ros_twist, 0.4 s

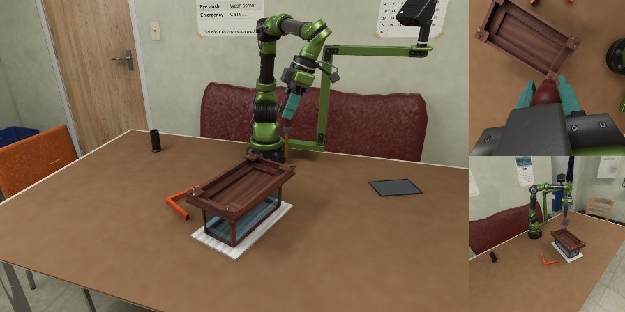R 322 147 329, 13 -31 -94, -92 -40 0, 39. Camera 1206 332 625, -84 -33 -43, -35 94 -3

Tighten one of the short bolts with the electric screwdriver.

twist: {linear: {x: 0.005, y: 0.022, z: -0.020}, angular: {x: 0.00, y: 0.00, z: 0.06}}
gripper: {position: 0.029}
